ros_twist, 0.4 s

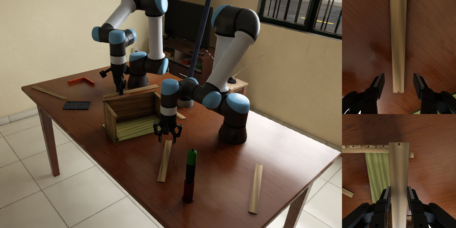R 458 -39 976, -1 0 -100, -21 -98 1, 30. L 418 297 831, -1 0 -100, 67 -74 0, 56. Camera 1223 1163 1638, -60 -63 -49, -74 67 4

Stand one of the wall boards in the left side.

right_twist: {linear: {x: 0.002, y: 0.000, z: -0.038}, angular: {x: -0.01, y: 0.00, z: 0.01}}
right_gripper: {position: 0.021}
left_twist: {linear: {x: 0.000, y: 0.000, z: 0.000}, angular: {x: 0.00, y: 0.00, z: 0.00}}
left_gripper: {position: 0.056}
